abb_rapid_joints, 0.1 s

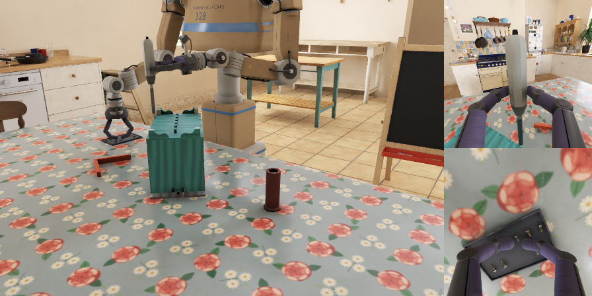R joints 18 -1 1 62 8 -80 24, 398 -286 9, 0 0 -100, 84 -55 0, 11, tips 0 -14 130, 0 13 130. L joints 6 11 -33 111 15 -25 97, 519 109 352, 95 -32 -6, -32 -95 0, 23, tips 0 20 145, 0 -19 146. Torso joints 636. Base. Camera 1268 1015 494, -72 -61 -33, -64 77 -1
T_ROB_R: MoveAbsJ [18.0,-1.3,1.3,62.1,8.4,-79.9,24.4], vmax, fine, tool0;
T_ROB_R: g_MoveTo 10.6;
T_ROB_R: Set_thumb [0.0,-14.0,129.7];
T_ROB_R: Set_index [0.0,13.2,130.4];
T_ROB_L: MoveAbsJ [5.6,11.4,-33.5,110.7,14.9,-24.8,97.4], vmax, fine, tool0;
T_ROB_L: g_MoveTo 23.1;
T_ROB_L: Set_thumb [0.0,20.4,145.1];
T_ROB_L: Set_index [0.0,-19.3,146.1];
Set_torso [635.8];
Set_base [0.0,0.0,0.0];

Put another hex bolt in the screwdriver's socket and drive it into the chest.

T_ROB_R: g_MoveTo 11.1;
T_ROB_R: Set_index [0.0,13.5,130.8];
T_ROB_L: MoveAbsJ [5.8,11.3,-33.4,109.1,14.6,-23.3,97.9], vmax, fine, tool0;
T_ROB_L: g_MoveTo 8.4;
T_ROB_L: Set_thumb [0.0,-5.0,133.9];
T_ROB_L: Set_index [0.0,20.5,123.1];
